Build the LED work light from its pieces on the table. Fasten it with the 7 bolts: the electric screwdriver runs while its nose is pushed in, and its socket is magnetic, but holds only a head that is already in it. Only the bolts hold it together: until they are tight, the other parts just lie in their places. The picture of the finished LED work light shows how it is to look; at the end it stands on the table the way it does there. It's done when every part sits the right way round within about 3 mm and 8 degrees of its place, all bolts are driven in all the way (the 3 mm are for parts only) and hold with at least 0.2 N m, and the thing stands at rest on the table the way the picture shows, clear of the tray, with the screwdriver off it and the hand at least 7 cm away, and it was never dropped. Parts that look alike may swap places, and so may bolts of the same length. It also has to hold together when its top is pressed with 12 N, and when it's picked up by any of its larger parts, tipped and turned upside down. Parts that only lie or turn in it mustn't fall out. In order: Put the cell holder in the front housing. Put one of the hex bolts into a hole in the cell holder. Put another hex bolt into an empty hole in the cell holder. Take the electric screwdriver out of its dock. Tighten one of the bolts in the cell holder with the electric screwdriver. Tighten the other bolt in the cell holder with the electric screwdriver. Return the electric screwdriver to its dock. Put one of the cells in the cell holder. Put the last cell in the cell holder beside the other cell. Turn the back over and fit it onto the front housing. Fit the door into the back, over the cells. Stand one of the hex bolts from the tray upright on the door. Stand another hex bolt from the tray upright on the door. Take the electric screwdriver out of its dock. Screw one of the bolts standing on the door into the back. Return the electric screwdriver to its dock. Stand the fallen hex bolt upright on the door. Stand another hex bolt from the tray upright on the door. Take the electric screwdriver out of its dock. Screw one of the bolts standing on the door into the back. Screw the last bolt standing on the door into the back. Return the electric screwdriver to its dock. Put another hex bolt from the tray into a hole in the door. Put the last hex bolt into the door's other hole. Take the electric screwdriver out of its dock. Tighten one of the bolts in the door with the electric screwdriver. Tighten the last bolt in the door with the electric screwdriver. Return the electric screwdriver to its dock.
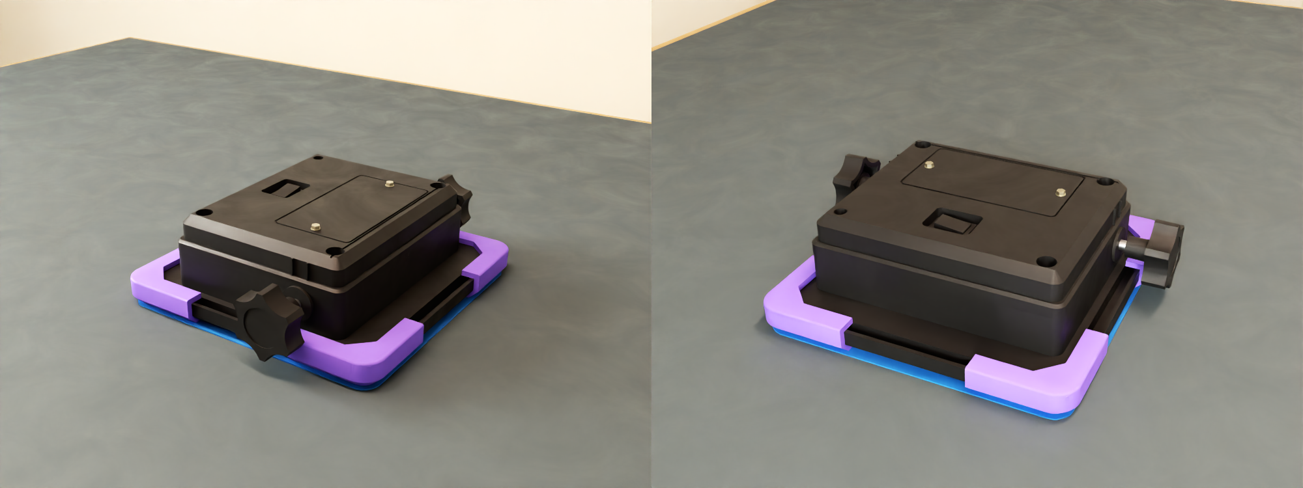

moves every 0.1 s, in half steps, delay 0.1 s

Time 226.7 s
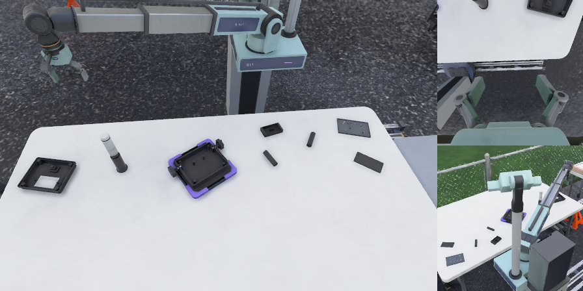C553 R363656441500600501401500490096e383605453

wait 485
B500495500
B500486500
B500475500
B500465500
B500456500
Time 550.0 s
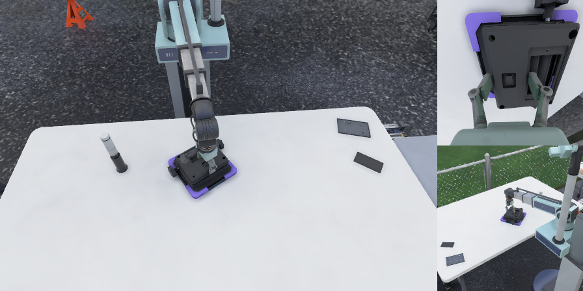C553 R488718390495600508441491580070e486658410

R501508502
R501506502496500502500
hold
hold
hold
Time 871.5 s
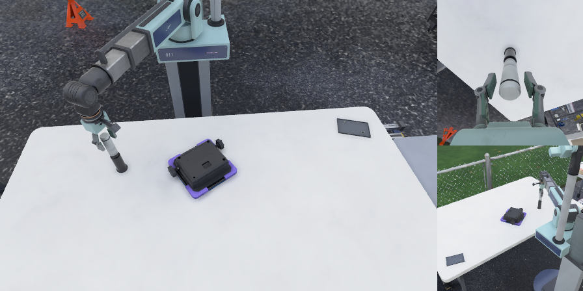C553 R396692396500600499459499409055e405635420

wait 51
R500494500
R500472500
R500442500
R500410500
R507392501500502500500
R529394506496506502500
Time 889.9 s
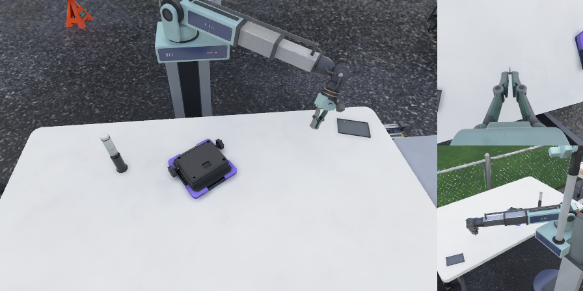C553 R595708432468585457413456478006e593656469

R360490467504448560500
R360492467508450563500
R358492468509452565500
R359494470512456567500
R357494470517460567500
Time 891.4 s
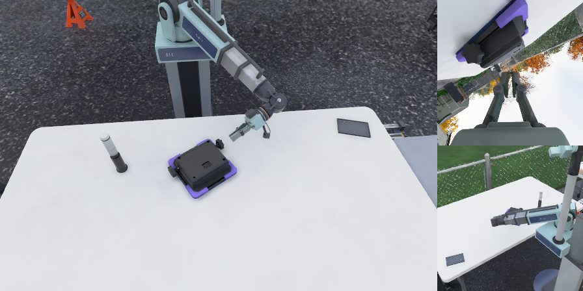C553 R507708414417527451540466415006e540682460

R385522477544500561500
R410528483538502548500
R439530487527502534500
R466524494516502519500
hold
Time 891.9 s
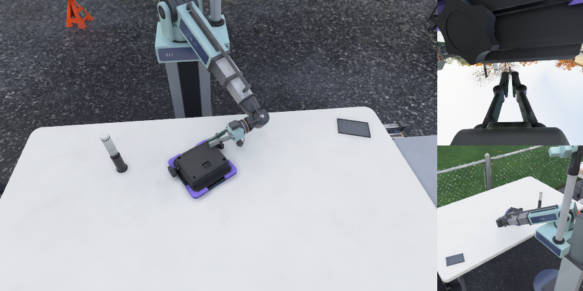C553 R492713411411512456544498410006e529694454

hold
hold
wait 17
R499502498
R501508497
R500516496
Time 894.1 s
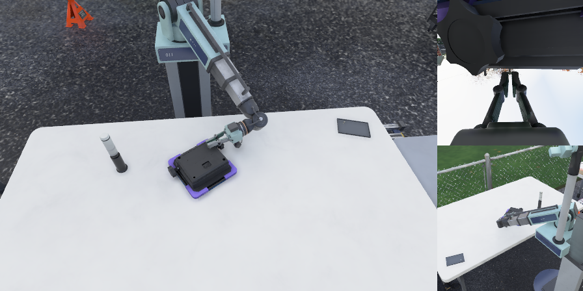C553 R492713411411512456544498410006e529695453

R501516497499500503500
R499512498
hold
hold
hold
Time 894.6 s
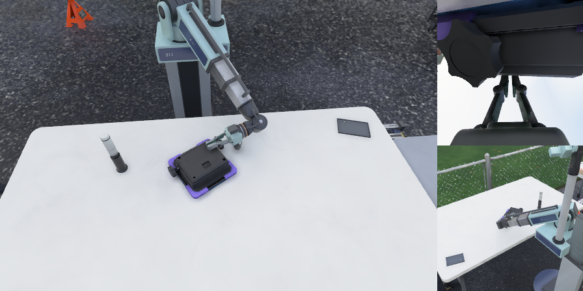C553 R492716411411511456544499410006e529697453

hold
hold
hold
hold
hold
hold
hold
hold
hold
R500502500502500499500
R500504500504500500500
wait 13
R500500500500500500506
hold
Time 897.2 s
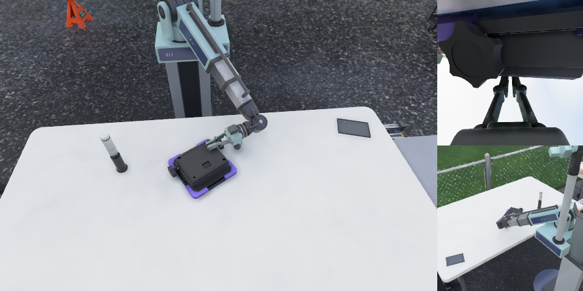C553 R492716411411512457544500410008e529697453

hold
hold
hold
hold
hold
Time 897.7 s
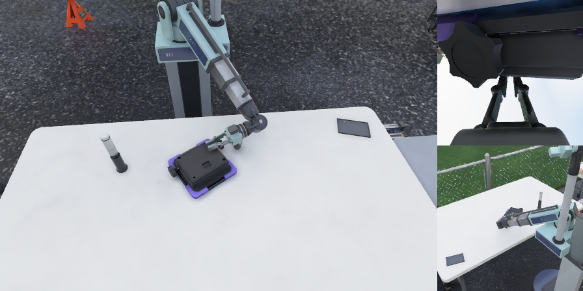C553 R492716411411512457544500410012e529697453

hold
hold
hold
hold
hold
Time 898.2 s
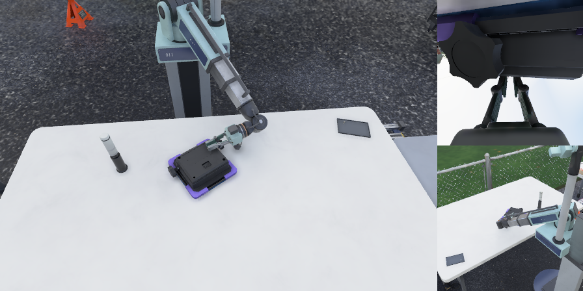C553 R492716411411512457544500410012e529697453

hold
hold
hold
hold
hold
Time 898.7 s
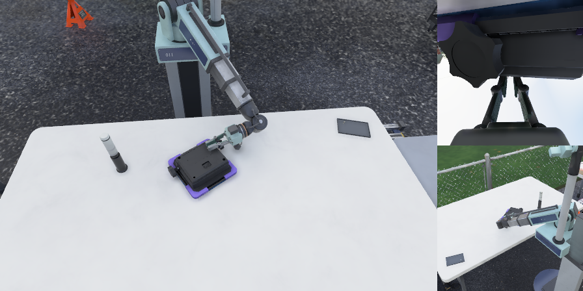C553 R492716411411512457544500410012e529697453

hold
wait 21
R500490500
R500466500
R516446506499496498500
R551438518497492495500
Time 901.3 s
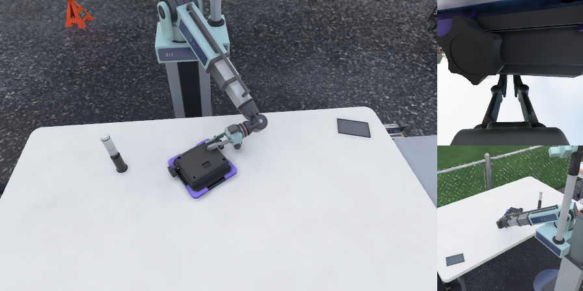C553 R492712411411512456544500410012e529694453

R588446531496486491500
R617460542498484490500
R628474545498482490500
R632486545500482491500
R634492545500482491500
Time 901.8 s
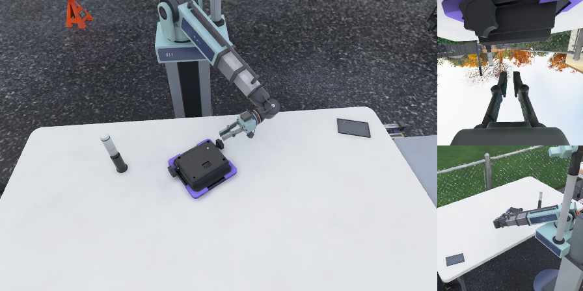C553 R512704418416517448552496415012e544684465

R636496544500482491500
R637498546500484491500
R634500545503484492500
R634502545503486492500
R634506545503486492500
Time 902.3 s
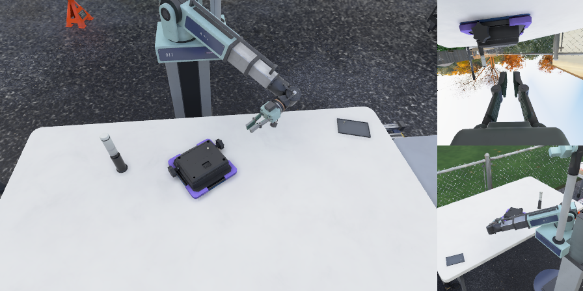C553 R540703427425522438562493422012e565681476

R635508546503486492500
R636510548506488493500
R633510547506488493500
R633510547506490493500
R632512545504490494500
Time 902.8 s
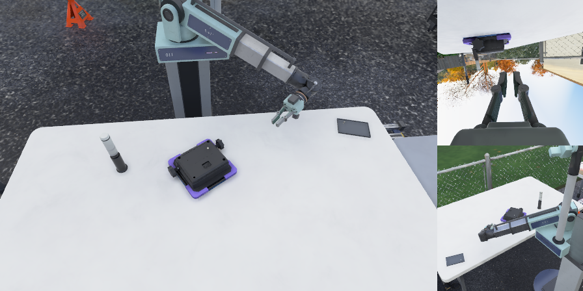C553 R570705437433528432569491428012e587681486

R635512546504492494500
R635514546506492495500
R635514546506492495500
R632516545506494495500
R632518545506494495500
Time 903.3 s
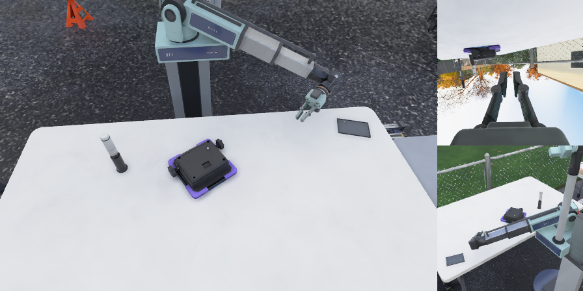C553 R596707446437533429572491432012e611682494

R632522545507494497500
R632526545507494497500
R633530547508496498500
R633532547508496498500
R631536548
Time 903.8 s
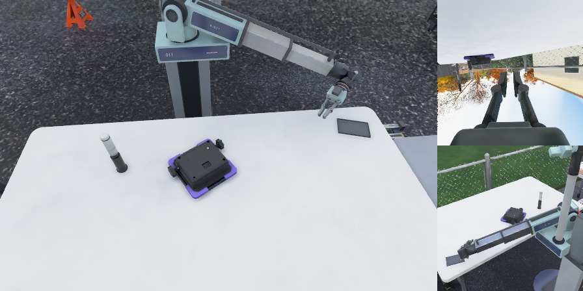C553 R623712455441538429575493434012e637684502

R628542545506498499500
R623550545507498501500
R615558541508498503500
R597564536506498504500
R568568527504500505500
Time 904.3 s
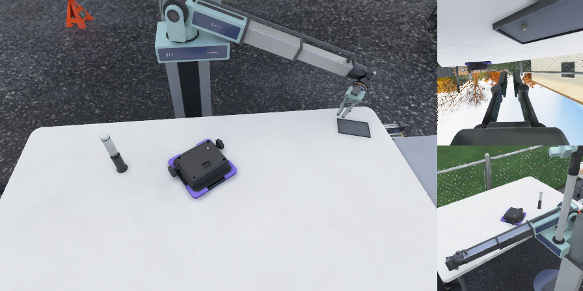C553 R651723465441541430576497435012e661693509

R541558516503500505500
R520538508
hold
hold
hold
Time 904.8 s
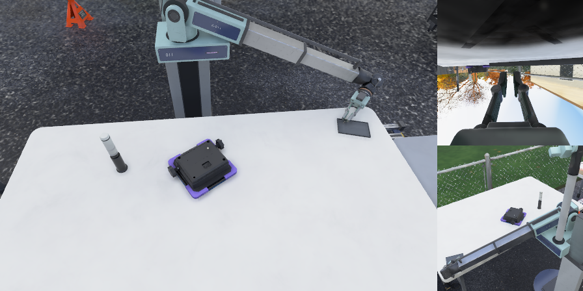C553 R657731467440540430576500435012e667701511

hold
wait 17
R500506500500502500500
R502516499500506500500
R502526499500510500500
R502522499
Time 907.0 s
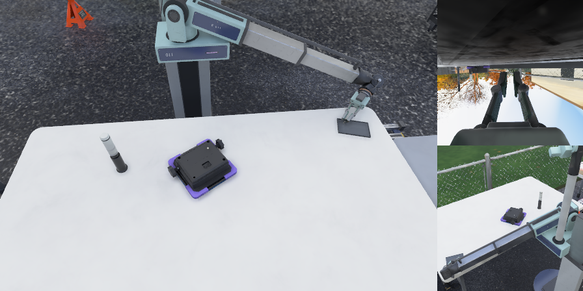C553 R657733467439540432574500433012e668702510

hold
hold
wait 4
R500500500502500499495
hold
hold
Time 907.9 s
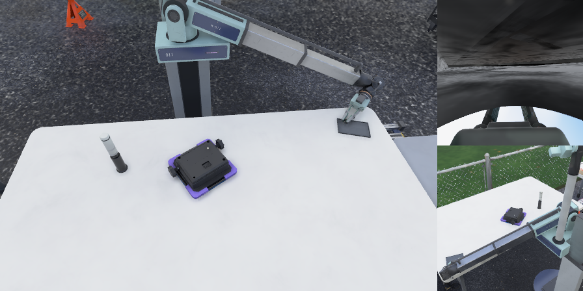C553 R657734467437541433573500431012e669703509

hold
hold
R500500500500500500497
hold
hold
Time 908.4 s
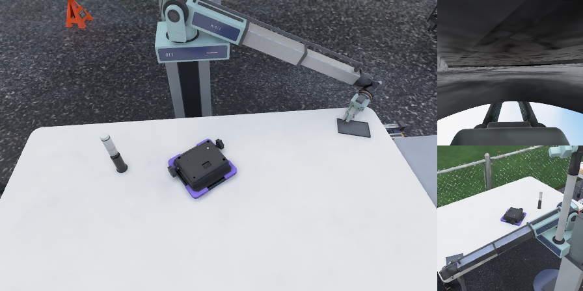C553 R657734467438541433573500432006e669703509

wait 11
R499484498
R497460499
R478436491499502494500
R451422481501506484500
R421426469501510475500
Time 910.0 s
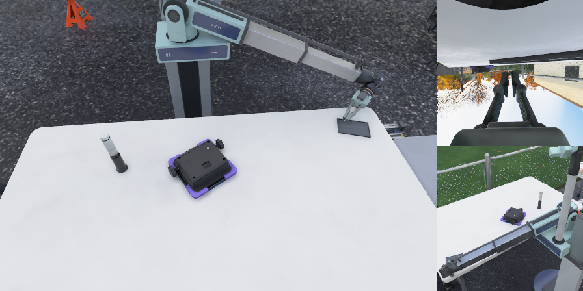C553 R654726466438543434572498431006e666695508

R398436462503512470500
R385450458503514470500
R379462456505516469500
R378468454505518469500
R377474455505520469500
